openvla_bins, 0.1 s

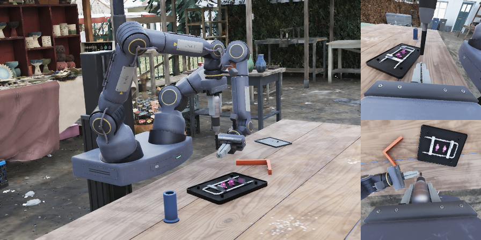R 128 -34 1730, 6 98 20, -58 20 -79, 35. L 152 131 1789, -48 45 -75, -86 -6 51, 2. Base. Camera 583, -6 -98 -21

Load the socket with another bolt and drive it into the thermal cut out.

128 128 128 128 128 128 0 127 129 126 128 128 128 1 128 128 128
